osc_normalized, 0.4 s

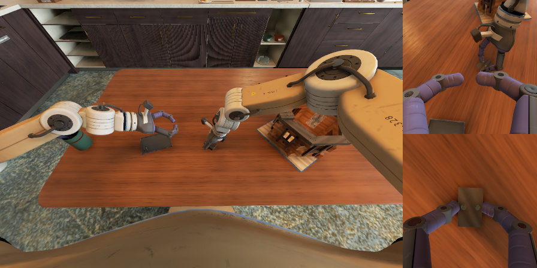R 431 -42 20, 17 19 -97, 74 -67 0, 27, tips 0 -22 145, 0 22 146. L 424 98 180, 36 -79 -50, -91 -41 0, 15, tips 0 16 130, 0 -16 130. Base. Head 0 55. Camera 95 2 585, 57 0 -82, 0 -100 0

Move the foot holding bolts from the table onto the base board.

[-0.030, -0.029, 0.236, 0.015, 0.014, -0.054, 0.81, 0.000, 0.000, 0.000, 0.000, 0.000, 0.000, 0.000, 0.000, 0.000, 0.000, 0.000, 0.000, 0.78, 0.000, 0.000, 0.000, 0.000, 0.000, 0.000, 0.000, 0.000, 0.000, 0.000, 0.000]
